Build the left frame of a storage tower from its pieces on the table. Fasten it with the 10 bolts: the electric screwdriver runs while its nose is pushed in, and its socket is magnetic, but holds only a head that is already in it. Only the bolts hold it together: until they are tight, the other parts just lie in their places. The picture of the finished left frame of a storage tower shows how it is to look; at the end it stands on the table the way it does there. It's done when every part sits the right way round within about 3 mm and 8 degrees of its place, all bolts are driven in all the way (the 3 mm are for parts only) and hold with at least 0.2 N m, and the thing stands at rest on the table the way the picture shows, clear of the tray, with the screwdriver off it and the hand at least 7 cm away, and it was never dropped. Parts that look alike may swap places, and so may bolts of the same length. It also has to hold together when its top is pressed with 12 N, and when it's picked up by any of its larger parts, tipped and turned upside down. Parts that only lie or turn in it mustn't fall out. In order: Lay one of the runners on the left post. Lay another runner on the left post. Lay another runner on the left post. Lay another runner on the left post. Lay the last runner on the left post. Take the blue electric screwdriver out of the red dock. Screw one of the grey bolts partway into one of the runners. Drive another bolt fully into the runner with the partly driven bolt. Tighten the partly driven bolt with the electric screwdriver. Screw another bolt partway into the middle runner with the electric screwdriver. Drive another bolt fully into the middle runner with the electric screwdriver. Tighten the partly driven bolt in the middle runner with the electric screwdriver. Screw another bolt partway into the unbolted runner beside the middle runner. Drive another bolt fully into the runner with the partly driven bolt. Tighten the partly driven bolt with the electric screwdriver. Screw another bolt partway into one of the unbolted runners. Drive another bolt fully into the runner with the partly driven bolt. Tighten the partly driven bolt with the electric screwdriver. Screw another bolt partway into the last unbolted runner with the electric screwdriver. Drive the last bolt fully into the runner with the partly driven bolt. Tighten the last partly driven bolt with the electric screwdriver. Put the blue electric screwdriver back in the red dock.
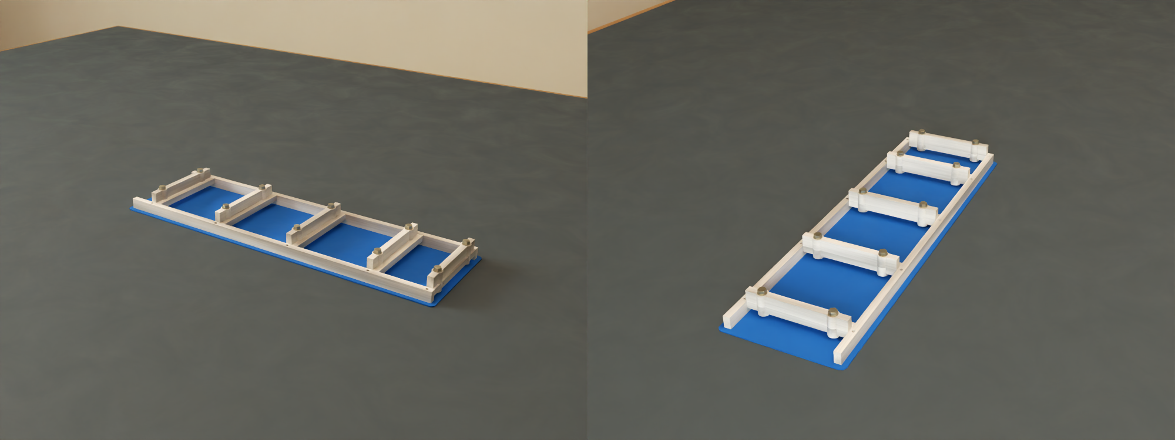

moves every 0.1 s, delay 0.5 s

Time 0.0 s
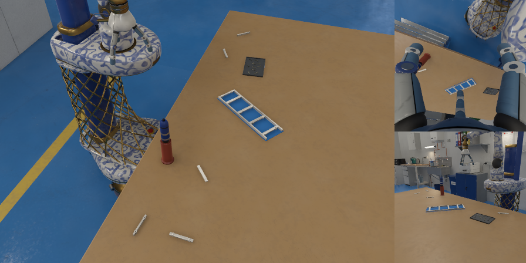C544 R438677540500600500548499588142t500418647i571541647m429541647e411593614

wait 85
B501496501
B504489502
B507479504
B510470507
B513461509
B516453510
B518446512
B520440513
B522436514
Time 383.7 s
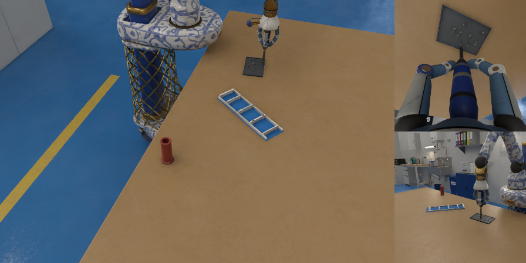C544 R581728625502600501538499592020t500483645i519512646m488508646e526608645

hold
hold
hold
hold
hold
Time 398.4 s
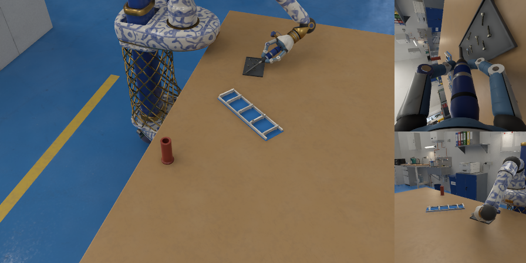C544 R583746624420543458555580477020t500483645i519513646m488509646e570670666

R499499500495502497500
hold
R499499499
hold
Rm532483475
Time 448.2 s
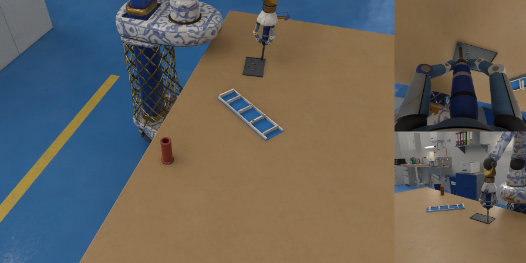C544 R581730639497600500453499412020t500482645i519512645m488507646e541607672

R479502485511490481500t501529482
R477504483511490479500t501529482
R477507483510490478500t501528482
R478510484509490477500t501528482
R479512485509491476500t501528482
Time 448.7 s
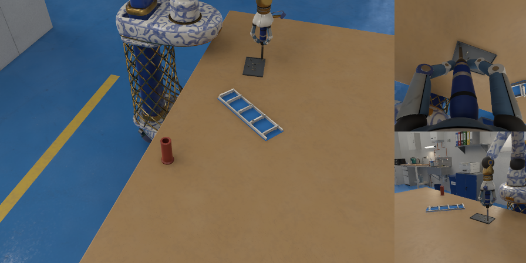C544 R577729636509599507459510409020t500482645i519512645m488507646e535603665

R480515486508492476500t501528482
R481517488507492475500t501528482
R483518489507492475500t501528482
R484519490506493475500t501528482
R486519492505495478500t501528482
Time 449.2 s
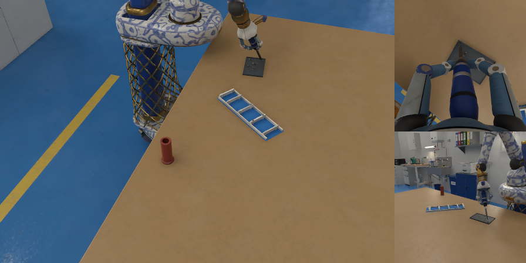C544 R568732630539589525482534408020t500482645i519512645m488507646e521602637

R490518494504496482500t501528482
R494515497503497487500t501528482i466477472
R497511499501499492500t501528482
R498506500t501528482
R499503500500500499500t501528482
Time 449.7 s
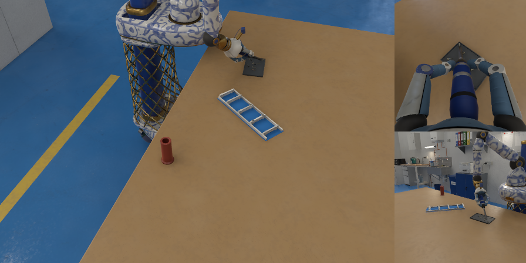C544 R558741624570557542516545412020t500482645i519512645m488508646e511622607

R500501499t501528482
Rt501528482
Rt501528482
Rt501528482
Rt501528482
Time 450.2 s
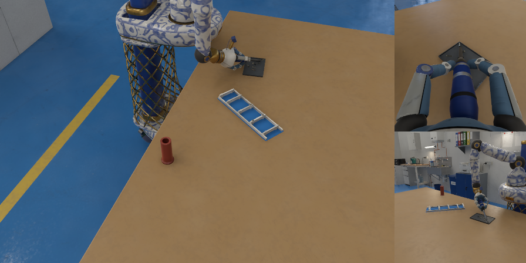C544 R556747622577544546526544414020t500482645i519512645m488508646e504638594

Rt501528482
Rt501528482
Rt501528482
Rt501528482
Rt501528482
Rt501528482
R500501500t501528482
R500502500t501528482
R500502500t501528482
Rt501528482
Rt501528482
Rt501528482
Rt501528482
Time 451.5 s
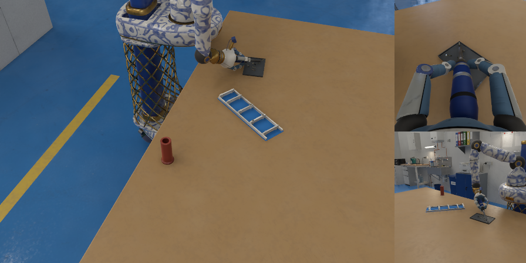C544 R556747622577543546526544414020t500482645i519512645m488508646e504639594

Rt501528482
Rt501528482
Rt501528482
Rt501528482
Rt501528482
Rt501528482
Rt501528482
Rt501528482
Rt501528482
R500500500t501528482
Rt501528482
Rt501528482
Rt501528482
Rt501528482
Rt501528482
Rt501528482
Rt501528482
Rt501528482
Rt501528482
Rt501528482
Rt501528482
Rt501528482
Rt501528482
Rt501528482
Rt501528482
Rt501528482
Rt501528482
Rt501528482m531482474 B501502500
Rt501528482 B502504500
Rt501528482 B502506500
Rt501528482i466477473 B502507500
Rt501528482
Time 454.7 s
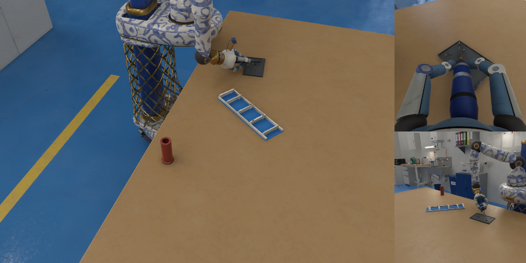C544 R556748622577543546526544414020t500482645i519512645m488508646e504640594

Rt501528482 B502502500
Rt501528482 B502502500
Rt501528482i466477472 B502503500
Rt501528482
Rt501528482
